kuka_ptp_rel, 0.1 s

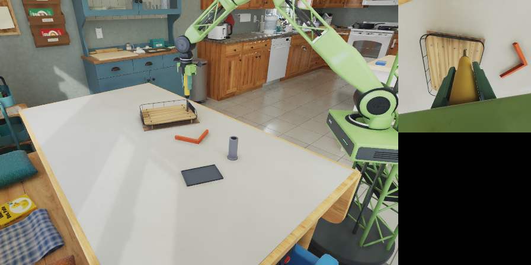R joints 12 44 87 0 48 118, 929 -185 187, 0 -1 -100, -77 63 -1, 34. Torso joints 618. Base. Camera 638 1105 600, 15 -87 -47, -99 -17 -1

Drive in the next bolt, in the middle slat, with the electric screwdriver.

PTP_REL {A1 0.44, A2 0.32, A3 -0.98, A4 -0.01, A5 0.61, A6 -0.44}
GRIP(0.4)
